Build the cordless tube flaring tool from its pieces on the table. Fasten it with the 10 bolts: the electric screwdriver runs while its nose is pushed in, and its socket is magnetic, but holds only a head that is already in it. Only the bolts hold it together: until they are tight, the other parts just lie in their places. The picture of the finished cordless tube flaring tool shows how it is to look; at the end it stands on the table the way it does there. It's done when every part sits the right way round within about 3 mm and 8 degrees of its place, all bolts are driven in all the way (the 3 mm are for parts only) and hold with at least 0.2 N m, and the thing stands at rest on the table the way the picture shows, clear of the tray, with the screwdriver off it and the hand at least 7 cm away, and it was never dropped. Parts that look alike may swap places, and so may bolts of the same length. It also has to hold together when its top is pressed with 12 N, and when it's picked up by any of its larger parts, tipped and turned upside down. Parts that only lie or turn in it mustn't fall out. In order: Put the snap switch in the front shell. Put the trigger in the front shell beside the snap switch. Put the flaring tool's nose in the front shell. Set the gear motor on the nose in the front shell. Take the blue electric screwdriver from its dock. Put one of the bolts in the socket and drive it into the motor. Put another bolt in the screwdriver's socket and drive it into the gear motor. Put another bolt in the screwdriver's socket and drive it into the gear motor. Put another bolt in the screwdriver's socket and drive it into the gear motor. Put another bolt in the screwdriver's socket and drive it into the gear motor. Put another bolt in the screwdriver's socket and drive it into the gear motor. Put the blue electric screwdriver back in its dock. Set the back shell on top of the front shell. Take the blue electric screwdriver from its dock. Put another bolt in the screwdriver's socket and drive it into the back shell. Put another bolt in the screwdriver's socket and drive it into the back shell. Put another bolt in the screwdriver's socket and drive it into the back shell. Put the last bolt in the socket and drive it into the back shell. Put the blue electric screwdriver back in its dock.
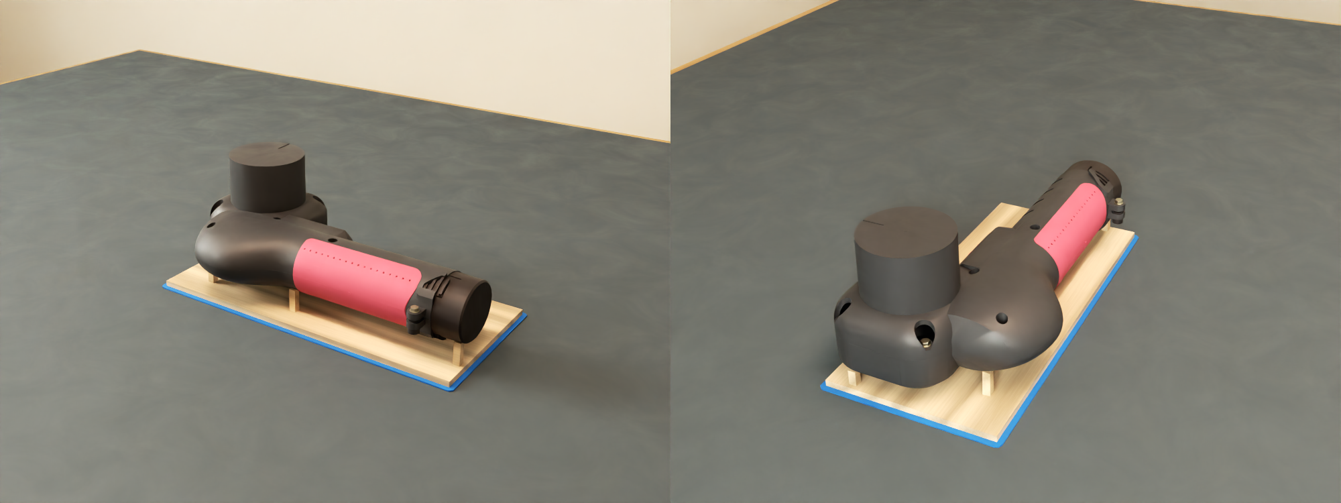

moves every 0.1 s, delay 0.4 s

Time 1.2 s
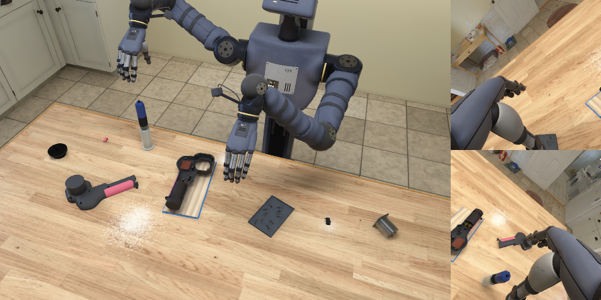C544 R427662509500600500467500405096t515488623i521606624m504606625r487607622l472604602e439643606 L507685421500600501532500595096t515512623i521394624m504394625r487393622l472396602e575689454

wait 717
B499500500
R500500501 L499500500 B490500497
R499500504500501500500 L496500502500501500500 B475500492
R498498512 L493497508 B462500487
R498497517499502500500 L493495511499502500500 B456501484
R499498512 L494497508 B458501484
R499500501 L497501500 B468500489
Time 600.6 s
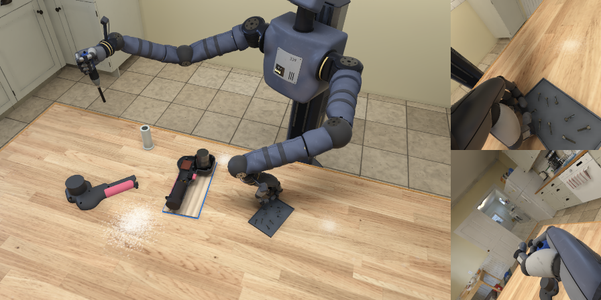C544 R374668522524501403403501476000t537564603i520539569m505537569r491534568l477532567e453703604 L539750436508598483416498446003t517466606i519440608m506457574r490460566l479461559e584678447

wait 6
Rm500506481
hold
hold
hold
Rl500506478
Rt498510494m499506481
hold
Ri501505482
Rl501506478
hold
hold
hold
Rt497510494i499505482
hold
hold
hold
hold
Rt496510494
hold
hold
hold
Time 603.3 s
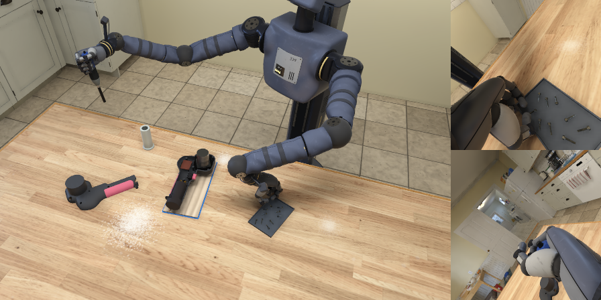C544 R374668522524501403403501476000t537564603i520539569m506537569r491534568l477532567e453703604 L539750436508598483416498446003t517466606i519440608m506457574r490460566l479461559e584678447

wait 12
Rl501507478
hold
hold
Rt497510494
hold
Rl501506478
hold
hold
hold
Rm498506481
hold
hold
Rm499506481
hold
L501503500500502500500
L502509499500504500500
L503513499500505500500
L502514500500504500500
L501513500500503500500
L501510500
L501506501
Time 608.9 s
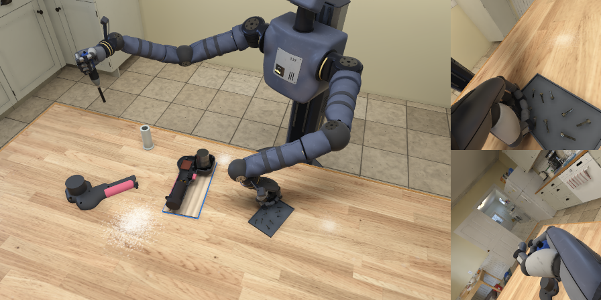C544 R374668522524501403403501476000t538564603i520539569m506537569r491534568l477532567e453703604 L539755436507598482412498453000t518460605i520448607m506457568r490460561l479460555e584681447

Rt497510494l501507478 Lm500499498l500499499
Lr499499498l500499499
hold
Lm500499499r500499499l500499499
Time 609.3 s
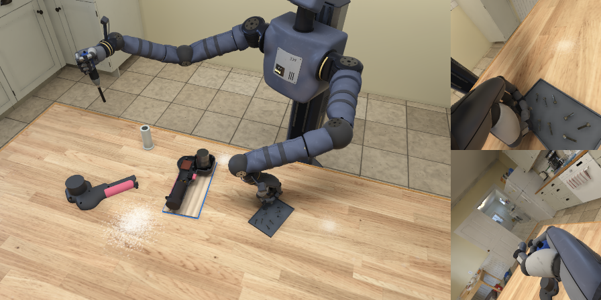C544 R374668522524501403403501476000t538563603i520539569m506537569r491534568l477532567e453703604 L539751436507598482412498453000t518460605i519448607m506457564r490459558l479460552e585679447

Lr500498499
Rt496510494l501506478
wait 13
Rl500506478
hold
Rm498506481
hold
hold
Rm499506481 Li503511492
hold
Rl501506478
hold
hold
hold
hold
hold
hold
hold
Rm500506481
L501499501499499500500
R504499497501500499500l501507478 L499498503497496500500
R507499493501499498500 L497496505494493501500e499494500
R511498488500499496500 L495494508490488503500
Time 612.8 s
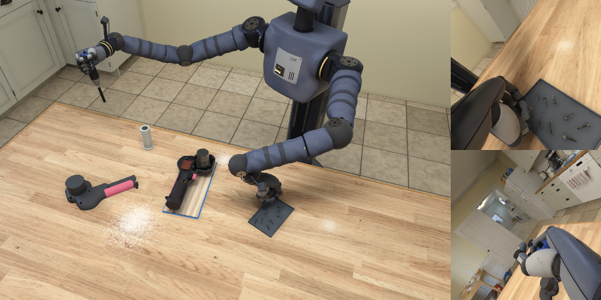C544 R374668522524501403403501476000t537564603i520539569m505537569r491534568l477532567e453703604 L539751436507598482412498453000t518460605i519448607m506455562r490457556l478458551e584679447

R515496484500499495500 L493492510486482504500
R520497479500499494500m499506481 L490490513483476505500
R522498475500499492500t497510493l501506478 L487489515481473505500
R523499473501498491500 L486489516481471506500e496490501
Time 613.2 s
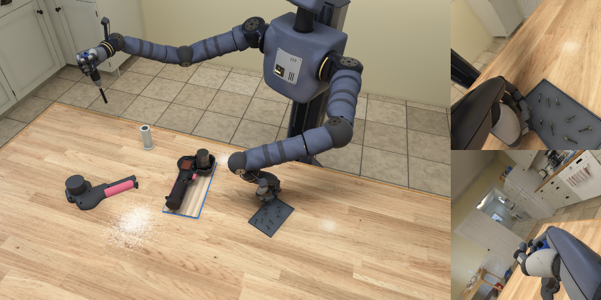C544 R377668519525500403403504475000t537564603i520539569m506537569r491534568l477532567e453705603 L538749438508596474418492443000t518460605i519448607m506455562r490457556l478458551e584677447

R523499472501498491500 L487490515483470507500
R524498471500498491500 L489491515484469508500t502489494
R524500470500498490500t498510495 L489491514486468509500
R524498469500498490500 L489488513488468510500e504490500
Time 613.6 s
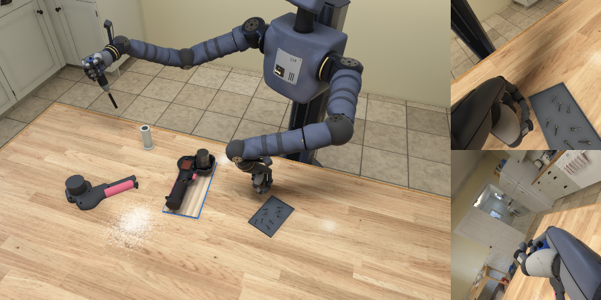C544 R386668508527496404405515473000t537564602i520539569m505537569r491534568l477532567e454706602 L533744443516587453447467422000t518460605i519448607m506455562r490457556l478458551e583674447

R525499469501498491500 L490488512489468510500
R526497470501498491500e502500485 L490488512491467510500
R525495471500499490500 L490487511493466510500
R524497471500499490500 L491489511495466510500
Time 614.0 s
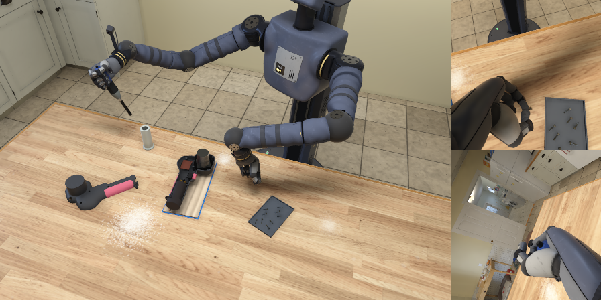C544 R395667497528491404408527471000t537564602i520539569m505537569r491534568l477532567e455707598 L528741448529579446486447416000t518460606i519448607m506455562r490457556l478458551e583672447

R523498471500498490500 L491489510496466511500
R523498472501498490500 L491489508497466511500e512491498
R524498472501498491500t497511493 L491490507499466510500
R525496472500498491500 L491490506500466510500
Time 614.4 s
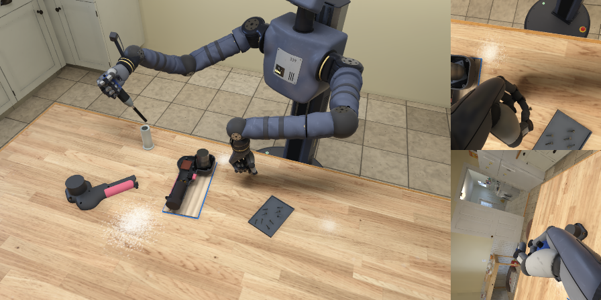C544 R407667482529486405415542468000t538563603i520539569m505537569r491534568l478532567e457708588 L524735454544578456541439432000t518460606i519448607m506455562r490457556l478458551e586667447

R525497472500498490500l500506478e507496481 L491489505501466511500
R526498472500499490500 L492489504502466511500i503512491
R526497472500499490500t496511493 L492489504504466511500
R526497471501498490500 L492490502505467512500e518496498
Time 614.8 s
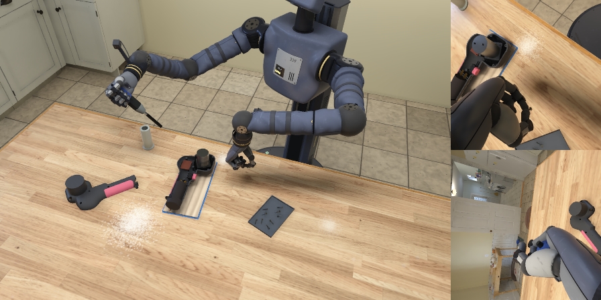C544 R418666469529481406423554465000t538564603i520539569m505537569r491534568l478532567e459707579 L520730458549585479577447465000t518460606i519448607m506455562r490457556l478458551e592665446

R526498471501498490500 L493490501506467512500
R525498471500498490500e506491483 L494490501507467512500
R524497472500498491500e504488486 L494490500507467512500
R521497476500499492500l501507478 L495490499508467512500
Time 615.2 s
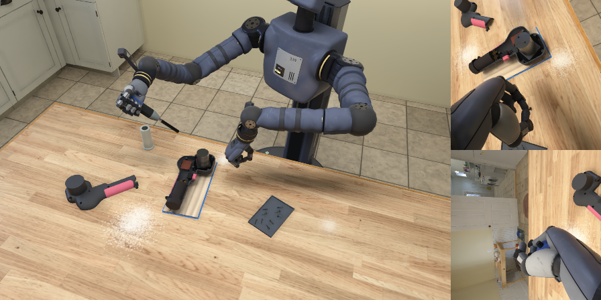C544 R429665457528476407433564463000t537564603i520539569m505537569r491534568l477532567e464706569 L516726460537593506592463508000t518460606i519448607m506455562r490457556l478458551e599663445

R519497480501499493500 L496491498510468512500
R516499484501499494500i501506482 L498492497511469513500e520502499
R512499487501499495500 L499492496511469513500
R508499491500499496500 L500493496512469513500
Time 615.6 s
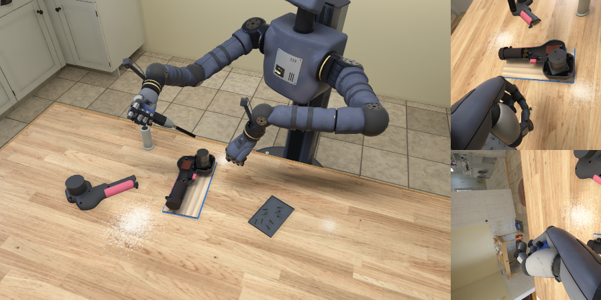C544 R439664444527471408443572461000t537564603i520539569m505537569r491534568l477532567e467702561 L512722461510595529583476550000t518460606i519448607m506455562r490457556l478458551e607663444

R505499495 L499494495512469514500
R503499497501500499500 L499495495511471514500
L499495496511473512500
R500498501501500499500i500506482 L498495497510477510500
